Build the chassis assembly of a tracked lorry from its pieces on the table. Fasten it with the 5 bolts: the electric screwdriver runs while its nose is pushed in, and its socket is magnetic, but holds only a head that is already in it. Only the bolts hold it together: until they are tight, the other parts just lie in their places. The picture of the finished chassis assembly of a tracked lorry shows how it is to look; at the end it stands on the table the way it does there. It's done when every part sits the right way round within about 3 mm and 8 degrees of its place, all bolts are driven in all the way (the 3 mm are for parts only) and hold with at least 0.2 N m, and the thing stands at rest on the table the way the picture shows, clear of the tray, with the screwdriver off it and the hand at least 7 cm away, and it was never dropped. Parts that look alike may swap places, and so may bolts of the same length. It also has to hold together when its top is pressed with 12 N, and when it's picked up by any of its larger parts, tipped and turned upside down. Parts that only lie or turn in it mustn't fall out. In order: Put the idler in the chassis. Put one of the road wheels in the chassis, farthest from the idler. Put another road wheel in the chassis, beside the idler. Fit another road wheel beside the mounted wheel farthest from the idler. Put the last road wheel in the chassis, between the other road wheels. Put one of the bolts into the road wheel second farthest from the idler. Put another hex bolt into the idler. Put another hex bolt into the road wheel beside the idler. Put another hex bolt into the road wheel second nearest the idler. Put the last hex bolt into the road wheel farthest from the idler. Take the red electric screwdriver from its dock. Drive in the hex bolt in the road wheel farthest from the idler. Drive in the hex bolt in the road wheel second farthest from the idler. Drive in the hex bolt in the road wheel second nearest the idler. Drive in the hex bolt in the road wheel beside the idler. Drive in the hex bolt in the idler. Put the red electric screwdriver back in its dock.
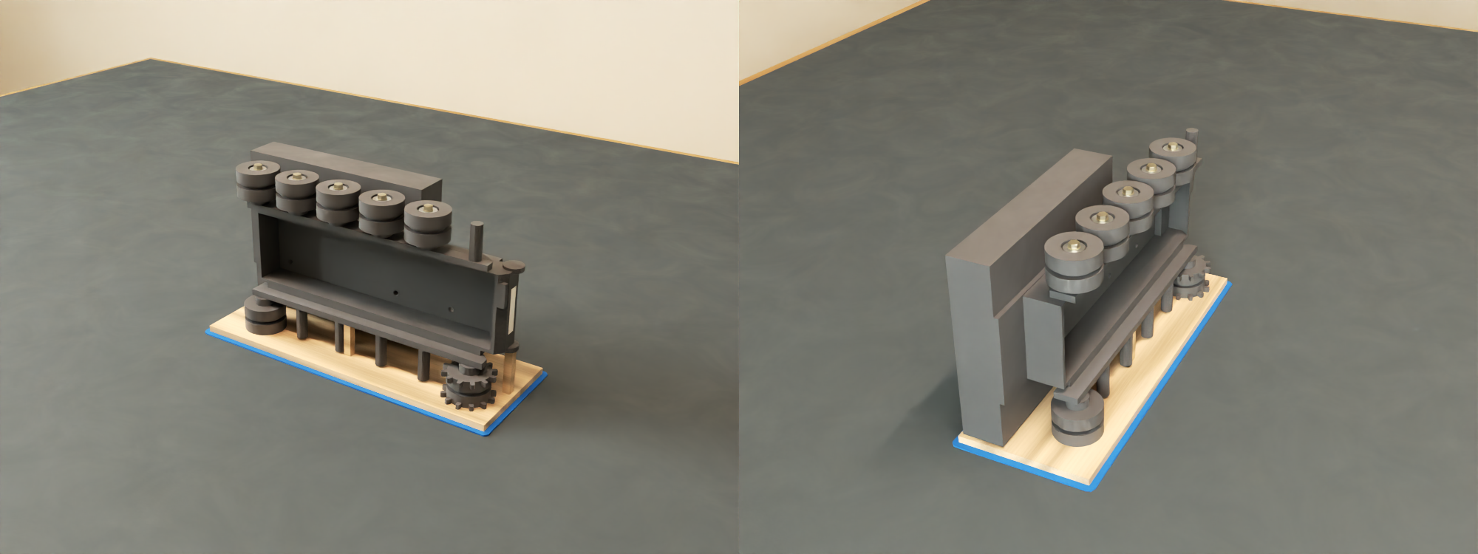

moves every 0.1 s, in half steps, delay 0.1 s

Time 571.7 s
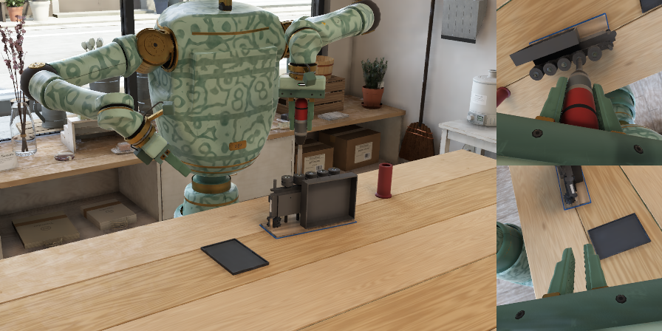C519 R469622593564571528541500409014e379578625 L536606629501600501401501511032e581543685

L501500504
hold
hold
L500500503
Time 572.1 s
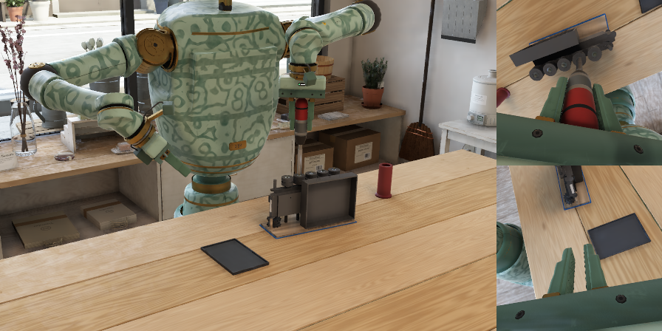C519 R469622593564571528541500409014e379578625 L536606629500600500401500511032e581543685

hold
hold
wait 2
L500504503
L500506503
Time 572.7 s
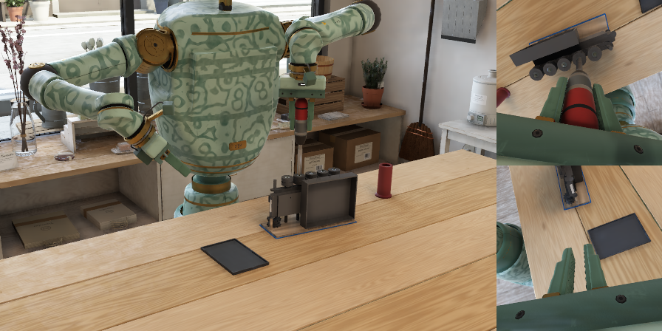C519 R469622593564571528541500409014e379578625 L536606629500600500401500511032e581543685

L500508503
L500510503
L500512503
hold
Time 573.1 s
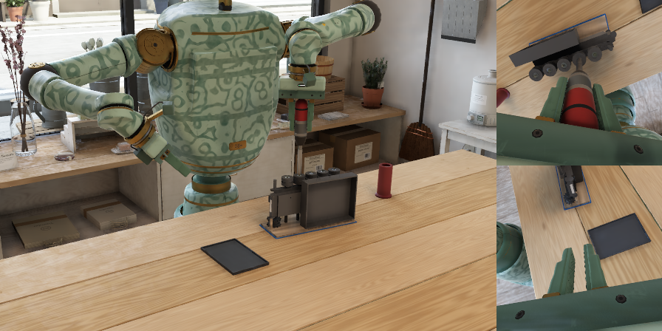C519 R469622593564571528541500409014e379578625 L536607629501600500401501511032e581544685

hold
L501510501
hold
hold
hold
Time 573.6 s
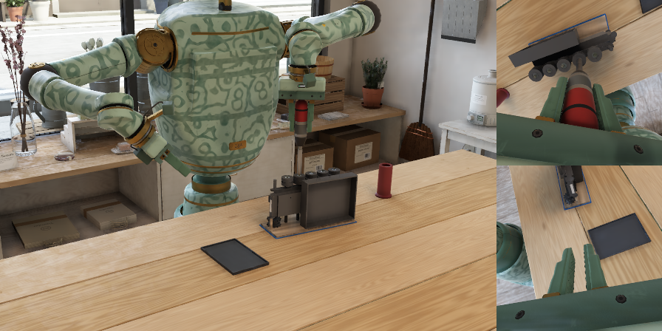C519 R469622593564571528541500409014e379578625 L536608629500600500401500511032e581544685

hold
hold
hold
hold
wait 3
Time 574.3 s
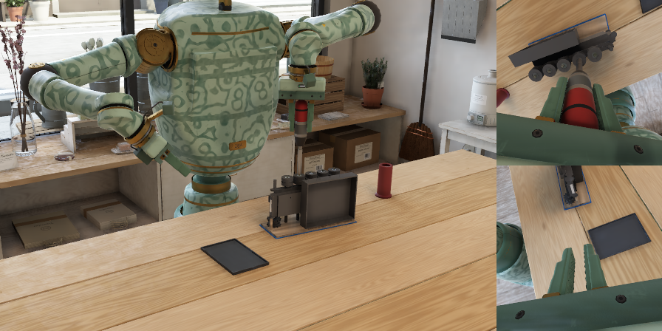C519 R469622593564571528541500409014e379578625 L536608629500600500401500511032e581544685

hold
hold
hold
hold
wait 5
